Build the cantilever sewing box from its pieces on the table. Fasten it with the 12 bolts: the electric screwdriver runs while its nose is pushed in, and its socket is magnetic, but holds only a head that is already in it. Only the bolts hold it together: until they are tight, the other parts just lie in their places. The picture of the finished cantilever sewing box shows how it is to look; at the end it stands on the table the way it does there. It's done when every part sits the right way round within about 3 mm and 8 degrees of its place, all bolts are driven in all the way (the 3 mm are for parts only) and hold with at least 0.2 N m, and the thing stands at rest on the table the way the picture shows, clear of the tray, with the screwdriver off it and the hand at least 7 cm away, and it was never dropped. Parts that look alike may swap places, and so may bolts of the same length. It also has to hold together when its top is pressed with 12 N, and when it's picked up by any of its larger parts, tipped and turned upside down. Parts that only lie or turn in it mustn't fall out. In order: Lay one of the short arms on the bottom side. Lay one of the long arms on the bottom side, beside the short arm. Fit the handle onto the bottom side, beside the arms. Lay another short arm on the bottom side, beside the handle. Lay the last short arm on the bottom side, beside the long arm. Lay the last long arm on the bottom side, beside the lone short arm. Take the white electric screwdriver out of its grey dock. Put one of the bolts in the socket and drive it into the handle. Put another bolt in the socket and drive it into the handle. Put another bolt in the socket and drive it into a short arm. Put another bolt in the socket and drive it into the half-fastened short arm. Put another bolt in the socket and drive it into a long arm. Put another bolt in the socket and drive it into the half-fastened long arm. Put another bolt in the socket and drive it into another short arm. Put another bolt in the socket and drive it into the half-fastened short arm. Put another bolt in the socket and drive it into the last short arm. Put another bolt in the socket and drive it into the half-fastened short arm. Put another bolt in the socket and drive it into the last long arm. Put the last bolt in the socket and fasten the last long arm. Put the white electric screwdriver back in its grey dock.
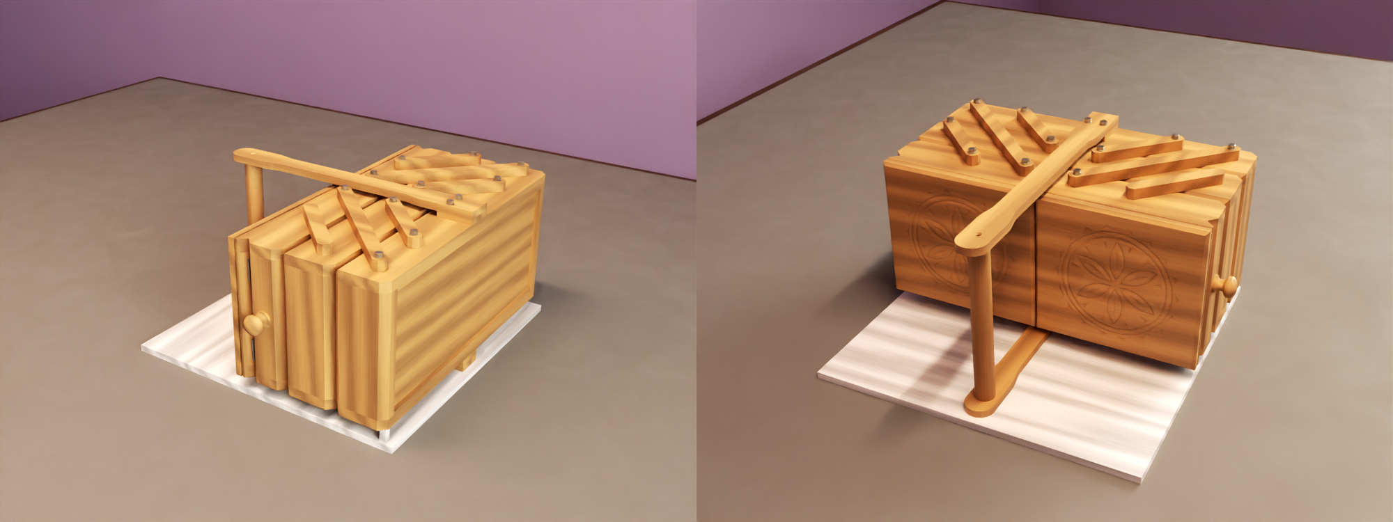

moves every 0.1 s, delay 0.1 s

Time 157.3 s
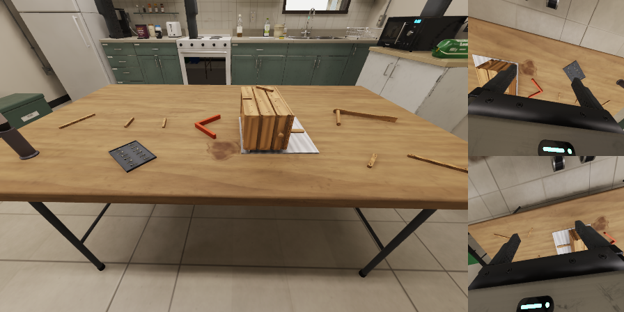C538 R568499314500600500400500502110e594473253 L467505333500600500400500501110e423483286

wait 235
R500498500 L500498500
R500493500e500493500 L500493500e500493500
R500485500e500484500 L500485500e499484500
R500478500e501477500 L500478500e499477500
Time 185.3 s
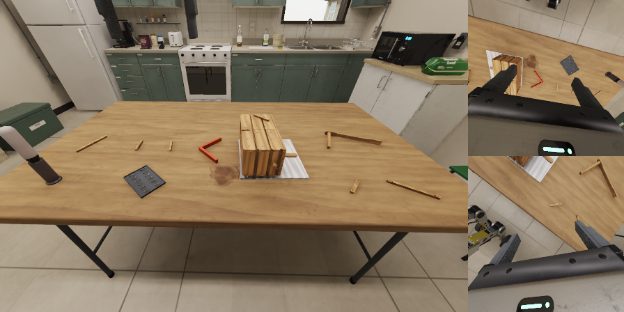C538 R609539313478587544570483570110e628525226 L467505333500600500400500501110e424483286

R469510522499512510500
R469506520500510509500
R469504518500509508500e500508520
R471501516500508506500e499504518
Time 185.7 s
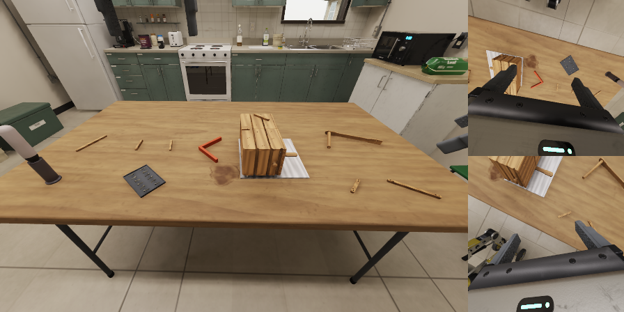C538 R596542322474584547582494557110e629530236 L467505333500600500400500501110e423483286

R474500513500506505500e499501516 Le500500500
R477499511501505504500
R479495509501505504500
R480494508501504503500
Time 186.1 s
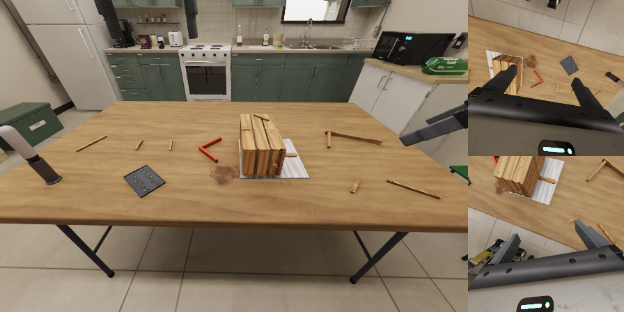C538 R585542327472582550586499550110e628531242 L467505333500600500400500501110e424483286

R488499505500502502500
R495500502500501501500
R498500501
hold
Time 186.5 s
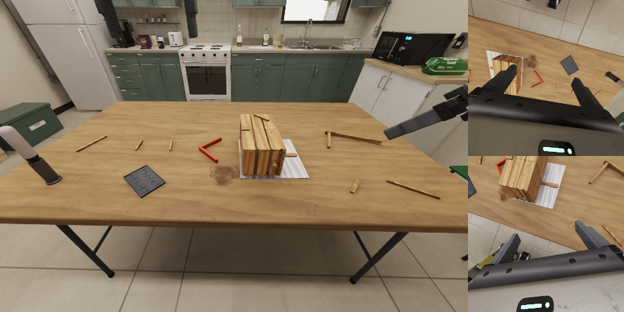C538 R583542328472582550587500549110e628531244 L467505333500600500400500501110e423483286

R500500500
hold
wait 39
R501500499 L501500500 B500500495
R505500496500501500500 L505500501500501500500 B499500486
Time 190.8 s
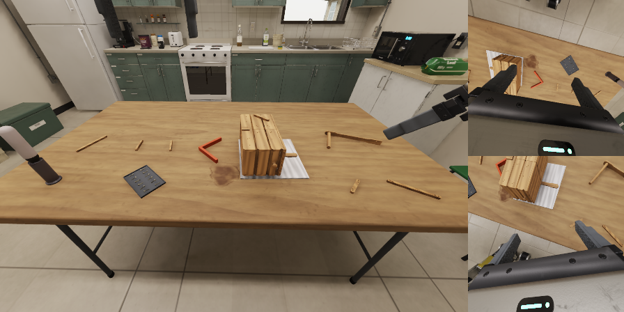C538 R583542328472582550587500549110e628531244 L467505333500600500400500501110e424483286

R511500491500503501500 L512500503500503500500 B499500473
R517500486500505501500 L519500504500505500500 B499500461
R519500484500505500500 L522500505500505500500 B498500450
R518500484500505500500 L521500504500505500500 B498500441
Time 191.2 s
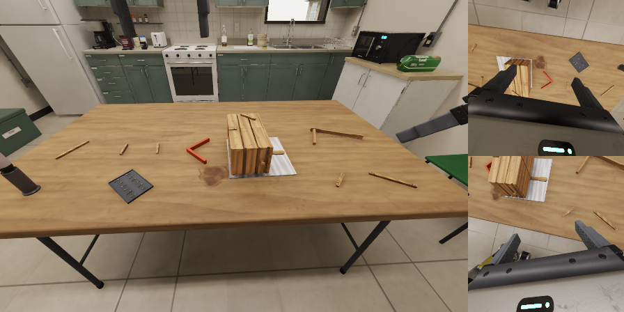C538 R589542323475582552590500544110e629530236 L473505335500600500400501507110e430483288

R516500484500505500500 L519499502500505500500 B498500434
R514500486500504500500 L516500503501504500500 B497500428
R512500489500503500500 L513501503501503500500 B497500423
R509500491500503500500 L510500501500503500500 B497500421
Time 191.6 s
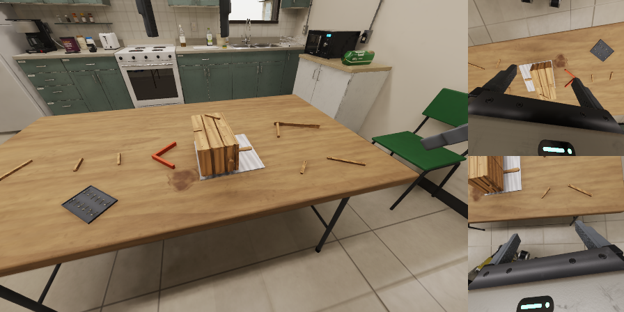C538 R595542317478582553592500538110e629529227 L480505336500600500401500513110e437484289

R505500494 L507500501 B497501421
B497501423
R499500500 L499500500 B497500427
R497500504500499500500 L495499499501499500500 B498500433
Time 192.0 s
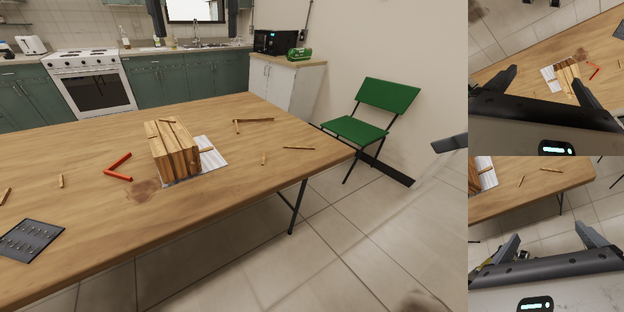C538 R596542316479582554593500537110e628529225 L482505336500600500401500515110e439484290

R494500507500498500500 L492500499501498500500 B498500441
R490500510500497500500 L487500498500497500500 B498500450
R486500513500496499500 L484500498500496500500 B499500461
R484500515499496500500 L482500497500495500500 B499500472
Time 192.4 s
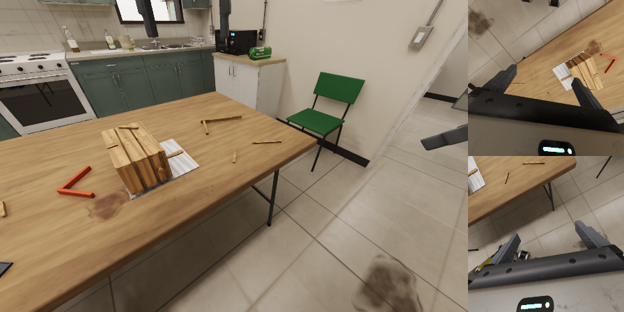C538 R592542320477582553591500541110e629530231 L477505335500600500401500511110e434484289

R482500517499495500500 L480500497500495500500 B500500484
R481500517500495500500 L478500495500495500500e479498493 B502500495
R482500515500495500500 L480500495500495500500 B510500500
R486500511500496500500 L485500497499496499500 B522500501
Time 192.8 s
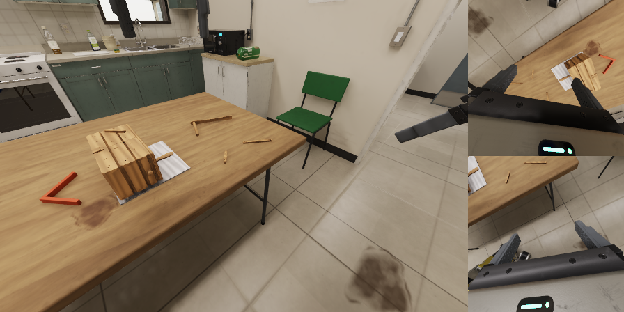C538 R585542326473582551588500547110e628531242 L469505334500600501400500503110e425483287

R493501508 L493501500 B536500500
R498501505 L497501502 B547500500
B555500500
B561500500
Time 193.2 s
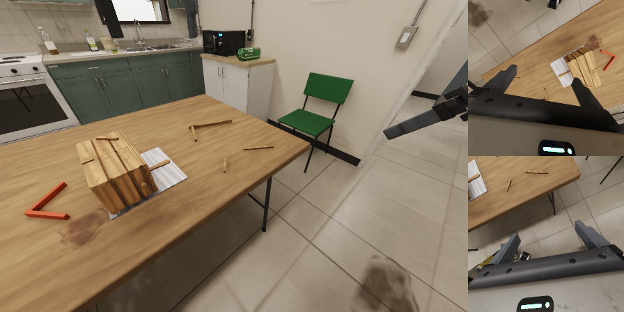C538 R583542328472582550587500549110e628531244 L467505333501600500400501501110e423484286

B565500500
B565500499
B563500499
B559500500
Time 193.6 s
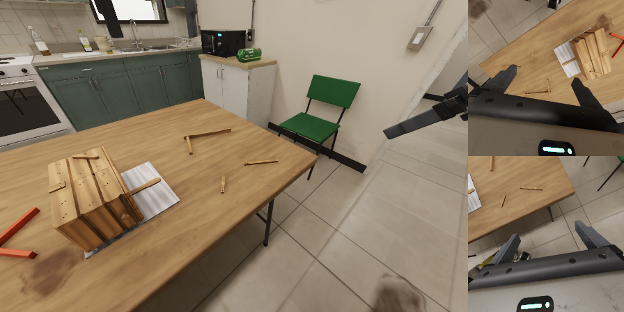C538 R583542328472582550587500549110e628531244 L467505333501600500400501501110e423484286

B552500500
B543500500
B532500500
B520500500
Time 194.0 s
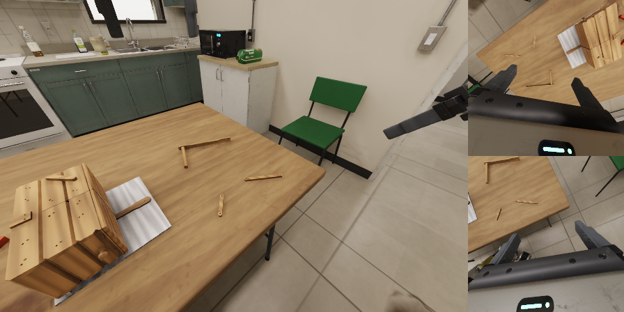C538 R583542328472582550587500549110e628531244 L467505333501600500400501501110e424483286

B508500501
R498499500501499500500 L498499497501499500500 B502500507
R493499504501498500500 L493500496501498500500 B503500518
R486500510500497500500e497498515 L486500497500497500500 B507500530
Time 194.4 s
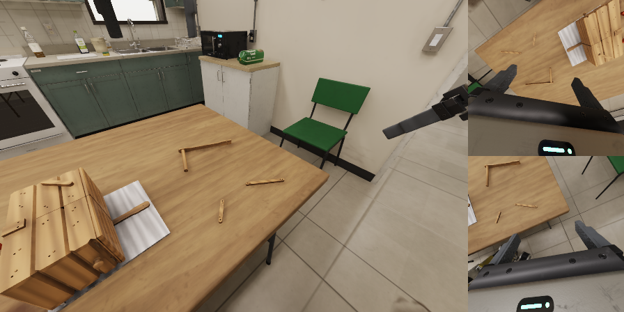C538 R582541329471581550587500550110e627532246 L466505333500600501400500500110e422484286

R482501515499496499500 L481501497499495500500 B510500542
R480501515500495499500 L480500494500495500500 B513501552
R480500513500495500500 L481500493500495500500e486500489 B515501561
R482499512500495500500e494499518 L482500494500495500500 B517501568
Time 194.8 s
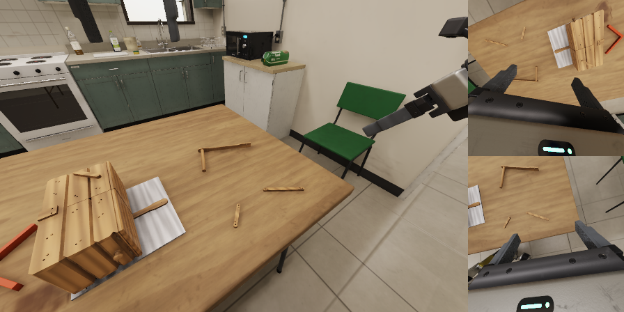C538 R574542334468582548583500556110e625533255 L458506330500600500400501493110e415484282

R485500510500496500500 L485500495500496500500 B518501574
R488500508501497500500 L489499495500497500500 B518501577
R490501506500498500500 L491500496 B518501579
R495499504500499500500 L495500497500499500500 B518501578
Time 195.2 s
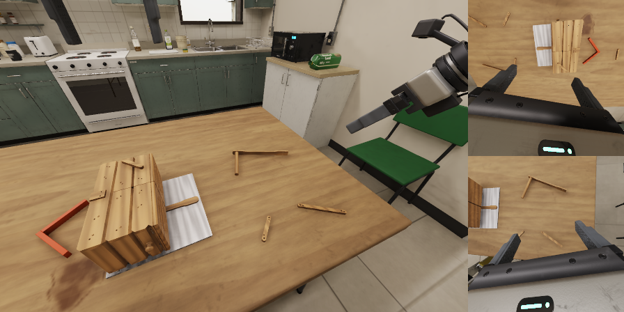C538 R568543338466582546580500560110e624533256 L452506328501600500401501488110e412484281

R498499501 L498500499500499500500 B518502576
R501500499 L501500501 B517502572
R504500496500501500500 L504500502500501500500 B516501566
R509500494500502500500 L508500503500502500500 B514500558
